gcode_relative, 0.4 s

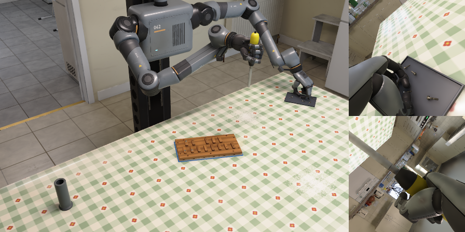R 631 90 383, 93 -36 -4, 36 93 -3, 0, tips 38 58 105, 24 36 71, 6 36 70, -12 32 64. L 506 551 4, 0 0 -100, -97 -26 0, 0, tips 17 -34 107, 25 -58 109, 6 -44 75, -13 -40 66. Base. Camera 1553 -823 950, -72 43 -55, 52 86 -2

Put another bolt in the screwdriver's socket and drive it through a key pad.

T2 G91 G1 X0.3 Y-0.1 Z-1.2 A0.0 B0.0 C0.0 S0.0
